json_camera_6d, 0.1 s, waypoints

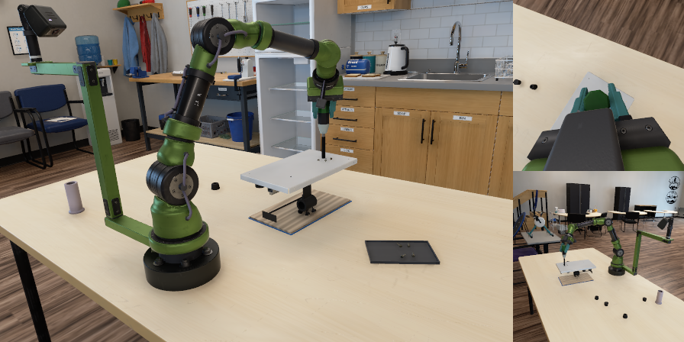R 195 -172 1171, 9 54 83, 100 -3 -9, 36. Camera 1258, -6 -95 -32
{"arm": {"position": [0.195, -0.172, 1.171], "rotation": [0.028, -0.838, 0.545, 0.995, -0.028, -0.095], "gripper": 0.036}}

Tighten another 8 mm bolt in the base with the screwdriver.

{"arm": {"position": [0.196, -0.179, 1.167], "rotation": [0.026, -0.836, 0.547, 0.995, -0.032, -0.097], "gripper": 0.026}}
